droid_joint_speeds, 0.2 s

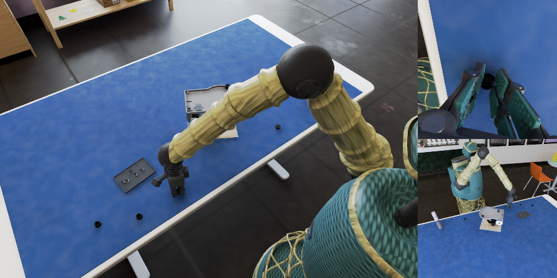R joints 146 -13 15 105 3 -38 -22, 693 6 29, 0 1 -100, 64 -77 -1, 19. Torso joints 430. Base. Camera 395 410 981, 23 -57 -79, -92 -38 0

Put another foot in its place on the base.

[0.21, 0.09, 0.03, -0.03, -0.04, -0.26, -0.03, 0.90, 0.000, 0.000, 0.000, 0.00]
